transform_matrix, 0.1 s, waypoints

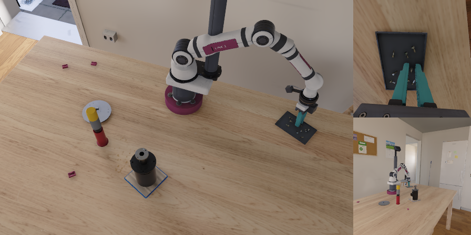R -41 507 16, 4 9 -99, -88 47 1, 13. Camera 844 283 1118, -54 -20 -82, -34 94 -1
matrix: -0.468 -0.882 0.045 -0.041 -0.877 0.470 0.095 0.507 -0.104 0.005 -0.995 0.016; gripper: 0.013

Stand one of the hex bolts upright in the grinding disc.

matrix: -0.460 -0.887 0.044 -0.041 -0.882 0.462 0.095 0.507 -0.105 0.005 -0.994 0.017; gripper: 0.000
